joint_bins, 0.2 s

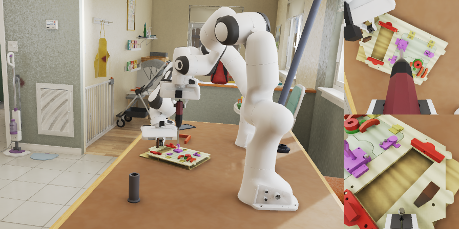R joints -11 40 27 121 53 45 37, 531 -107 38, -27 74 -61, 94 34 0, 2. L joints -25 10 73 124 -12 53 -35, 431 -37 271, 0 -1 -100, -100 0 0, 34. Camera 208 1623 590, 15 -96 -22, -99 -16 4

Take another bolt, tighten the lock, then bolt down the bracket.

128 128 128 128 128 128 128 0 132 134 121 128 120 125 130 0
